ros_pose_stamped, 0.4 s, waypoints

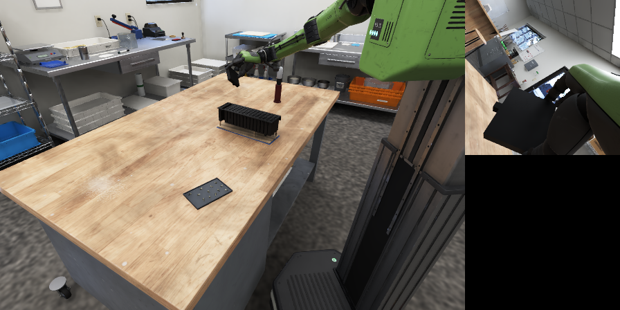R 369 -676 281, 75 -9 -66, 61 49 62, 48, tips 16 4 125, 15 91 126, 6 45 63, -10 43 56. Base. Camera 492 551 606, -8 -84 -54, -100 10 0
pose: {position: {x: 0.3687, y: -0.6759, z: 0.2811}, orientation: {x: 0.476, y: 0.777, z: 0.172, w: 0.375}}
gripper: {position: 0.0483}
thumb: {thumb_x: 0.0155, thumb_y: 0.0045, thumb_z: 0.1245}
index: {index_x: 0.0154, index_y: 0.0910, index_z: 0.1258}
middle: {middle_x: 0.0064, middle_y: 0.0447, middle_z: 0.0633}
ring: {ring_x: -0.0104, ring_y: 0.0432, ring_z: 0.0557}
base: {forward: 0.0000, left: 0.0000, turn_left: 0.000}

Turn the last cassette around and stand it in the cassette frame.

pose: {position: {x: 0.3692, y: -0.6758, z: 0.2450}, orientation: {x: 0.475, y: 0.777, z: 0.173, w: 0.375}}
gripper: {position: 0.0332}
thumb: {thumb_x: 0.0176, thumb_y: 0.0346, thumb_z: 0.1208}
index: {index_x: 0.0171, index_y: 0.0623, index_z: 0.1239}
middle: {middle_x: 0.0064, middle_y: 0.0447, middle_z: 0.0632}
ring: {ring_x: -0.0107, ring_y: 0.0424, ring_z: 0.0564}
